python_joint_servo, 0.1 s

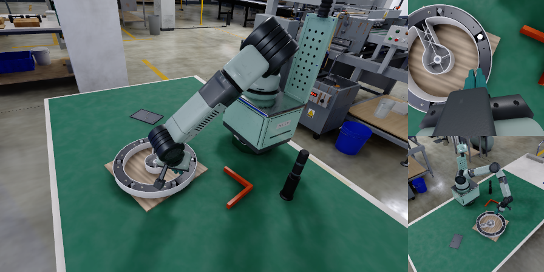R joints -46 67 -39 91 27 60 131, 419 76 77, -33 -36 -88, -75 66 1, 6. Camera 659 572 616, -45 -68 -58, -85 52 6
arm.servo_j([-0.809, 1.175, -0.680, 1.594, 0.466, 1.040, 2.291])
arm.gripper.move(0.006)

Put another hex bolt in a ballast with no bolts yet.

arm.servo_j([-0.831, 1.229, -0.680, 1.492, 0.439, 1.142, 2.346])
arm.gripper.move(0.000)
